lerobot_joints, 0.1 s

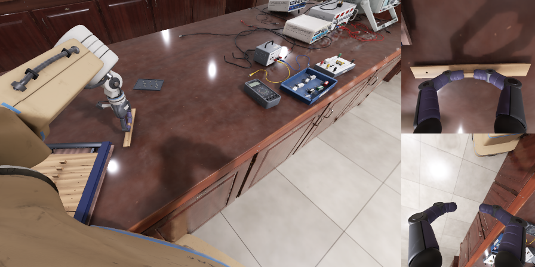R joints 136 37 -128 88 -84 34 50, 415 -366 303, 0 0 -100, 17 99 0, 39, tips 0 -28 130, 0 27 131. L joints 89 21 131 53 55 20 43, 406 555 8, 0 0 -100, 82 57 0, 13, tips 0 16 129, 0 -13 129. Torso joints 483. Base. Head 28 50. Camera 91 37 588, 56 30 -77, 47 -88 0
{"right_j1.pos": 136.3, "right_j2.pos": 37.4, "right_j3.pos": -127.7, "right_j4.pos": 88.0, "right_j5.pos": -84.4, "right_j6.pos": 34.2, "right_j7.pos": 50.2, "right_grip.pos": 31, "right_thumb_x.pos": 0.0, "right_thumb_y.pos": -28.0, "right_thumb_z.pos": 130.2, "right_index_x.pos": 0.0, "right_index_y.pos": 27.2, "right_index_z.pos": 130.7, "left_j1.pos": 89.2, "left_j2.pos": 21.4, "left_j3.pos": 130.7, "left_j4.pos": 53.1, "left_j5.pos": 55.0, "left_j6.pos": 20.4, "left_j7.pos": 42.8, "left_grip.pos": 10, "left_thumb_x.pos": 0.0, "left_thumb_y.pos": 16.0, "left_thumb_z.pos": 128.9, "left_index_x.pos": 0.0, "left_index_y.pos": -13.3, "left_index_z.pos": 128.8, "t1.pos": 483.3, "forward.pos": 0.0, "left.pos": 0.0, "turn_left.pos": 0.0, "pan.pos": 28.0, "tilt.pos": 50.1}

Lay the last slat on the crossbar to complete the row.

{"right_j1.pos": 136.3, "right_j2.pos": 37.5, "right_j3.pos": -127.6, "right_j4.pos": 88.1, "right_j5.pos": -84.4, "right_j6.pos": 34.2, "right_j7.pos": 50.3, "right_grip.pos": 31, "right_thumb_x.pos": 0.0, "right_thumb_y.pos": -28.2, "right_thumb_z.pos": 130.2, "right_index_x.pos": 0.0, "right_index_y.pos": 27.2, "right_index_z.pos": 130.6, "left_j1.pos": 92.7, "left_j2.pos": 20.0, "left_j3.pos": 128.0, "left_j4.pos": 57.8, "left_j5.pos": 56.6, "left_j6.pos": 20.1, "left_j7.pos": 42.1, "left_grip.pos": 0, "left_thumb_x.pos": 0.0, "left_thumb_y.pos": 8.1, "left_thumb_z.pos": 124.8, "left_index_x.pos": 0.0, "left_index_y.pos": -1.1, "left_index_z.pos": 122.2, "t1.pos": 483.4, "forward.pos": 0.1, "left.pos": 0.0, "turn_left.pos": 0.0, "pan.pos": 28.0, "tilt.pos": 50.1}
